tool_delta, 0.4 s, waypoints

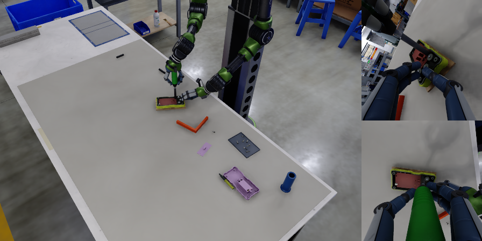R -40 1089 1337, 2 100 0, 95 -2 32, 21, tips 0 -19 145, 12 18 146, -12 20 146. L 16 1186 1306, -92 38 -6, 29 80 52, 2, tips 0 9 145, 12 -10 147, -12 -10 147. Base. Camera 1995, 0 73 69, 100 0 0

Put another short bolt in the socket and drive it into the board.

R500500488500500500485t500510497i500495498m500488496 L499502501500500500508t500507502i500500499m500500500 B500500500
